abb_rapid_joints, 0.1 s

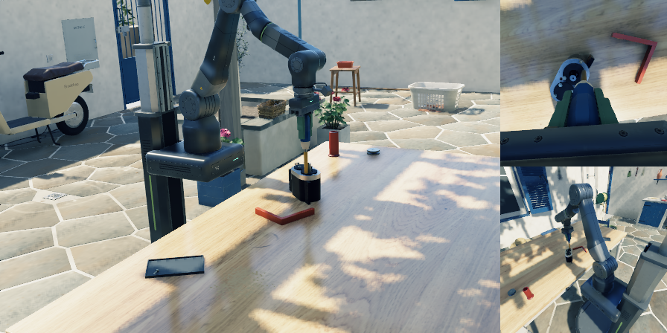R joints 7 36 79 0 64 -1, 567 -127 988, 0 0 -100, -10 -100 0, 30. Torso joints 455. Base. Camera 1391 -1759 1441, -51 81 -29, 85 52 -5
MoveAbsJ [6.9,36.2,79.2,0.1,64.3,-1.4], vmax, fine, tool0;
g_MoveTo 30.0;
Set_torso [455.3];
Set_base [0.0,0.0,0.0];

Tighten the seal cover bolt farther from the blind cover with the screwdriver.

MoveAbsJ [6.9,36.6,79.6,0.3,63.7,-1.3], vmax, fine, tool0;
g_MoveTo 20.1;
Set_base [0.0,0.1,0.0];
